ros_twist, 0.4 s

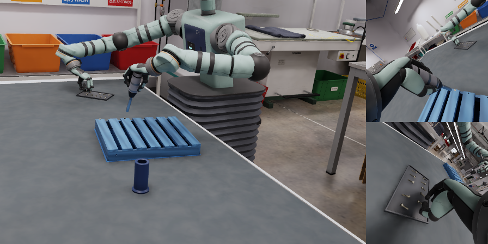R 556 -199 17, -5 9 -99, -51 85 10, 2, tips 14 29 91, 15 50 92, 6 37 63. L 517 289 183, 7 -38 -92, -63 70 -34, 26, tips 12 -18 104, 20 -56 105, 6 -57 105. Base. Camera 1025 1567 567, -46 -82 -35, -88 46 9

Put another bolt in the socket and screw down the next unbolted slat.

right_twist: {linear: {x: 0.000, y: 0.000, z: -0.036}, angular: {x: 0.00, y: 0.00, z: 0.00}}
right_gripper: {position: 0.002}
right_thumb: {thumb_x: 0.000, thumb_y: 0.000, thumb_z: 0.000}
right_index: {index_x: 0.000, index_y: 0.000, index_z: 0.000}
right_middle: {middle_x: 0.000, middle_y: 0.000, middle_z: 0.000}
left_twist: {linear: {x: 0.000, y: 0.000, z: 0.000}, angular: {x: 0.00, y: 0.00, z: 0.00}}
left_gripper: {position: 0.011}
left_thumb: {thumb_x: 0.000, thumb_y: 0.000, thumb_z: 0.000}
left_index: {index_x: 0.000, index_y: 0.000, index_z: 0.000}
left_middle: {middle_x: 0.000, middle_y: 0.000, middle_z: 0.000}
cmd_vel: {linear: {x: 0.000, y: 0.000}, angular: {z: 0.000}}
